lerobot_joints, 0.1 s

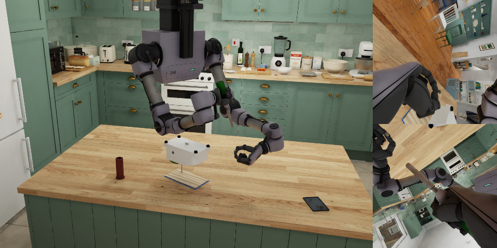R joints 22 -5 96 -94 103 4, 446 27 495, 37 91 18, -82 42 -38, 0, tips 33 78 94, 26 110 122, 5 36 69, -10 31 66, -25 27 67. L joints 27 -2 62 70 -105 27, 444 27 217, -74 -67 8, -51 62 60, 0, tips 16 -39 108, 21 -51 109, 5 -44 67, -12 -42 59, -28 -39 54. Torso joints 581. Base. Camera 1508 -1103 901, -74 59 -33, 62 79 1
{"right_j1.pos": 22.4, "right_j2.pos": -5.2, "right_j3.pos": 96.2, "right_j4.pos": -93.7, "right_j5.pos": 103.0, "right_j6.pos": 3.6, "right_grip.pos": 0, "right_thumb_x.pos": 32.5, "right_thumb_y.pos": 78.2, "right_thumb_z.pos": 94.5, "right_index_x.pos": 26.4, "right_index_y.pos": 109.9, "right_index_z.pos": 121.6, "right_middle_x.pos": 5.0, "right_middle_y.pos": 36.0, "right_middle_z.pos": 68.5, "right_ring_x.pos": -10.5, "right_ring_y.pos": 31.2, "right_ring_z.pos": 66.0, "right_little_x.pos": -24.7, "right_little_y.pos": 27.2, "right_little_z.pos": 67.2, "left_j1.pos": 26.8, "left_j2.pos": -1.7, "left_j3.pos": 61.8, "left_j4.pos": 70.1, "left_j5.pos": -105.4, "left_j6.pos": 26.7, "left_grip.pos": 0, "left_thumb_x.pos": 15.7, "left_thumb_y.pos": -39.2, "left_thumb_z.pos": 107.9, "left_index_x.pos": 21.2, "left_index_y.pos": -50.9, "left_index_z.pos": 109.1, "left_middle_x.pos": 5.0, "left_middle_y.pos": -43.7, "left_middle_z.pos": 66.9, "left_ring_x.pos": -11.6, "left_ring_y.pos": -41.8, "left_ring_z.pos": 59.2, "left_little_x.pos": -27.5, "left_little_y.pos": -39.3, "left_little_z.pos": 54.0, "t1.pos": 580.8, "forward.pos": 0.0, "left.pos": 0.0, "turn_left.pos": 0.0}

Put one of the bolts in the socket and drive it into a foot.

{"right_j1.pos": 22.6, "right_j2.pos": -5.2, "right_j3.pos": 96.2, "right_j4.pos": -93.8, "right_j5.pos": 103.2, "right_j6.pos": 4.0, "right_grip.pos": 0, "right_thumb_x.pos": 32.6, "right_thumb_y.pos": 78.0, "right_thumb_z.pos": 93.7, "right_index_x.pos": 26.4, "right_index_y.pos": 110.4, "right_index_z.pos": 120.8, "right_middle_x.pos": 5.0, "right_middle_y.pos": 42.9, "right_middle_z.pos": 58.4, "right_ring_x.pos": -11.5, "right_ring_y.pos": 40.2, "right_ring_z.pos": 48.5, "right_little_x.pos": -27.2, "right_little_y.pos": 37.7, "right_little_z.pos": 45.0, "left_j1.pos": 26.9, "left_j2.pos": -1.7, "left_j3.pos": 61.7, "left_j4.pos": 70.0, "left_j5.pos": -105.5, "left_j6.pos": 26.6, "left_grip.pos": 0, "left_thumb_x.pos": 17.2, "left_thumb_y.pos": -41.4, "left_thumb_z.pos": 107.7, "left_index_x.pos": 21.2, "left_index_y.pos": -46.9, "left_index_z.pos": 107.1, "left_middle_x.pos": 5.0, "left_middle_y.pos": -43.7, "left_middle_z.pos": 67.0, "left_ring_x.pos": -11.7, "left_ring_y.pos": -41.7, "left_ring_z.pos": 59.3, "left_little_x.pos": -27.5, "left_little_y.pos": -39.3, "left_little_z.pos": 54.0, "t1.pos": 580.9, "forward.pos": 1.2, "left.pos": -1.5, "turn_left.pos": -0.1}
